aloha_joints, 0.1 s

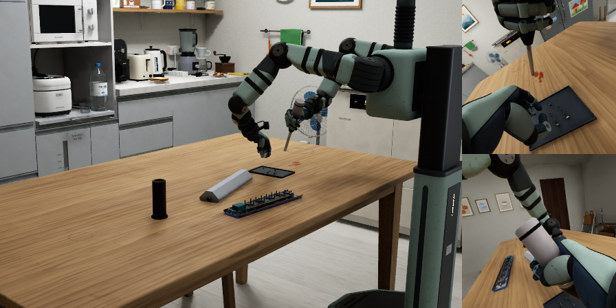R joints 106 -2 24 96 -54 -4 -14, 367 161 951, -63 65 -41, 65 74 17, 0, tips 12 41 100, 18 42 103, 4 30 97, -10 37 99. L joints 105 8 -28 79 -70 -24 -52, 452 221 820, -29 -6 -95, -28 96 2, 2, tips 15 -29 90, 15 -50 91, 5 -37 62, -9 -34 55. Torso joints 722. Base. Camera -847 1905 1326, 64 -73 -23, -75 -66 1
[1.832, 0.139, -0.488, 1.385, -1.228, -0.414, -0.916, 0.02, 0.015, -0.029, 0.090, 0.015, -0.050, 0.091, 0.005, -0.037, 0.062, -0.009, -0.034, 0.055, 1.843, -0.035, 0.424, 1.673, -0.945, -0.074, -0.245, 0.00, 0.012, 0.041, 0.100, 0.018, 0.042, 0.103, 0.004, 0.030, 0.097, -0.010, 0.037, 0.099, 0.722, 0.000, 0.000, 0.000]

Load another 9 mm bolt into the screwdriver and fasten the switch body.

[1.784, 0.141, -0.437, 1.272, -1.234, -0.533, -0.958, 0.02, 0.015, -0.029, 0.090, 0.015, -0.050, 0.091, 0.005, -0.037, 0.062, -0.009, -0.034, 0.055, 1.856, -0.048, 0.371, 1.671, -0.968, -0.149, -0.338, 0.00, 0.022, 0.064, 0.086, 0.016, 0.020, 0.087, 0.004, 0.028, 0.096, -0.009, 0.035, 0.098, 0.725, 0.000, 0.000, 0.000]
